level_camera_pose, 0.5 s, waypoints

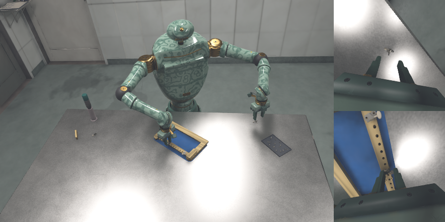R -126 1240 1102, -1 100 4, -67 2 -74, 24. L 459 1218 1243, 1 100 1, 92 -1 39, 46. Base. Camera 1282, -7 66 74, 99 11 0
R469810526499600504433502426024 L615805561501600501592499539046 B500500500

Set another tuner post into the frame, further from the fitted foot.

R469811525500600502432502426000 B500500501
